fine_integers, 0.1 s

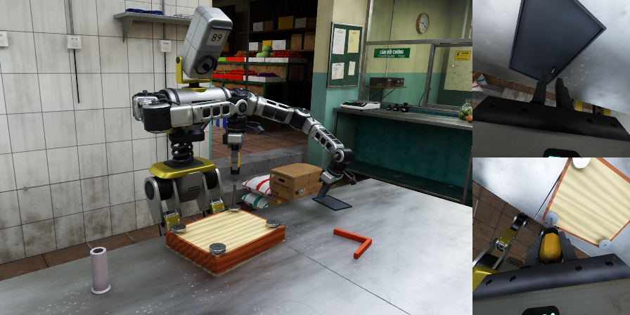R 353 -34 231, 0 0 -100, 71 -71 0, 31. L 401 416 36, -40 -4 -91, 12 -99 0, 18. Base. Camera 1338 -854 587, -74 62 -25, 64 77 2
35334,-3422,23065,-28995,-12031,32,3085,40134,41630,3552,30496,1786,-6453,1763,0,0,0

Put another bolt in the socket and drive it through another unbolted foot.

35333,-3423,22985,-28964,-12006,50,2,40140,41630,3552,30496,1788,-6456,1763,1,-6,2
